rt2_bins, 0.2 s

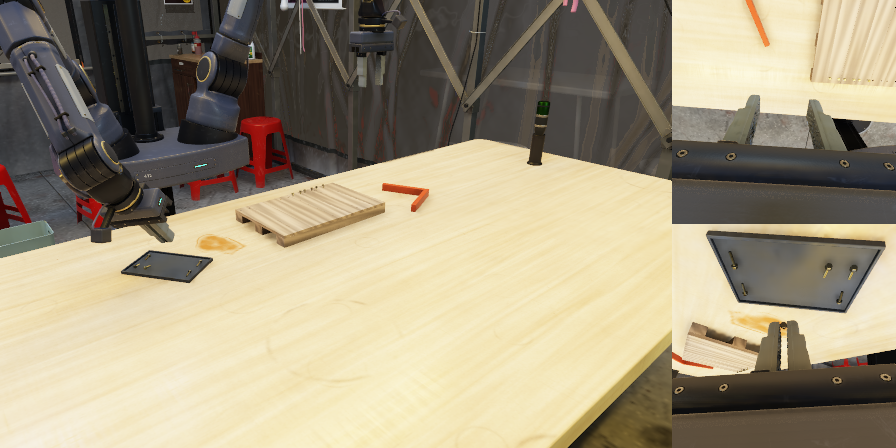R 473 -157 68, -24 54 -81, -76 -62 -19, 6. L 399 450 302, 0 0 -100, 1 -100 0, 48. Base. Camera 1380 -455 477, -72 57 -40, 63 78 0

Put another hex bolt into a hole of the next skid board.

0 118 158 137 124 91 151 255 128 128 128 128 128 128 145 128 128 128
